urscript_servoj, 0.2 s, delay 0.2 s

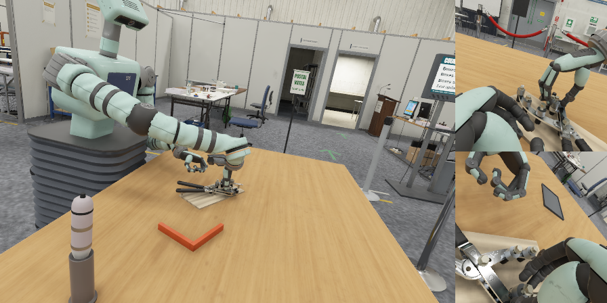R joints 79 28 -66 40 139 -84 -59, 605 -86 42, 0 0 -100, -18 98 0, 18, tips 13 24 105, 20 54 105, 5 55 105. L joints 17 3 -40 108 -10 -61 121, 482 -55 54, 44 -74 -50, -86 -51 0, 4, tips 15 -27 90, 15 -52 91, 5 -36 62. Torso joints 206. Base. Camera 739 -945 449, -16 94 -30, 97 21 14
servoj([1.3738, 0.4864, -1.1472, 0.6964, 2.4254, -1.4746, -1.0375]) # right
rq_move(199) # right
set_thumb([0.013, 0.024, 0.105]) # right
set_index([0.020, 0.054, 0.105]) # right
set_middle([0.005, 0.055, 0.105]) # right
servoj([0.2995, 0.0529, -0.6919, 1.8778, -0.1772, -1.0688, 2.1193]) # left
rq_move(242) # left
set_thumb([0.015, -0.027, 0.090]) # left
set_index([0.015, -0.052, 0.091]) # left
set_middle([0.005, -0.036, 0.062]) # left
set_torso([0.206])
set_base([0.000, 0.000, 0.0000])

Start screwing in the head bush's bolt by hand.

servoj([1.3772, 0.4931, -1.1458, 0.7060, 2.4266, -1.4785, -1.0286]) # right
rq_move(187) # right
set_thumb([0.013, 0.022, 0.104]) # right
set_index([0.020, 0.056, 0.105]) # right
set_middle([0.005, 0.057, 0.105]) # right
set_base([0.000, 0.000, -0.0002])
